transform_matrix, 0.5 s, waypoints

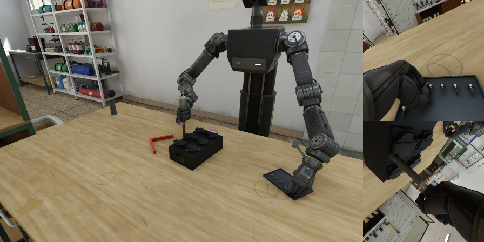R 665 -123 186, 96 -26 -10, 24 96 -16, 0, tips 31 55 86, 16 29 61, 5 26 63, -7 22 59, -17 23 59. L 634 362 2, 0 -35 -94, -100 1 0, 2, tips 15 -29 90, 15 -51 91, 6 -37 62, -8 -34 55, -18 -33 50. Base. Camera 1338 426 577, -72 -55 -42, -59 81 -5
right matrix: -0.137 0.239 0.961 0.665 -0.128 0.958 -0.256 -0.123 -0.982 -0.158 -0.101 0.186; gripper: 0.000; thumb: 0.031 0.055 0.086; index: 0.016 0.029 0.061; middle: 0.005 0.026 0.063; ring: -0.007 0.022 0.059; little: -0.017 0.023 0.059
left matrix: -0.004 -1.000 -0.005 0.634 -0.938 0.005 -0.346 0.362 0.346 0.003 -0.938 0.002; gripper: 0.002; thumb: 0.015 -0.029 0.090; index: 0.015 -0.051 0.091; middle: 0.006 -0.037 0.062; ring: -0.008 -0.034 0.055; little: -0.018 -0.033 0.050
base: 0.000 0.000 0.000

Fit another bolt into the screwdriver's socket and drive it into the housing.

right matrix: -0.139 0.239 0.961 0.665 -0.126 0.958 -0.256 -0.123 -0.982 -0.156 -0.103 0.186; thumb: 0.029 0.059 0.083; index: 0.016 0.036 0.044; middle: 0.005 0.038 0.047; ring: -0.009 0.037 0.045; little: -0.019 0.034 0.037
left matrix: -0.002 -1.000 -0.004 0.631 -0.938 0.003 -0.346 0.363 0.346 0.003 -0.938 0.001; gripper: 0.000; thumb: 0.014 -0.030 0.091; index: 0.015 -0.049 0.092; middle: 0.006 -0.036 0.062; ring: -0.008 -0.034 0.054
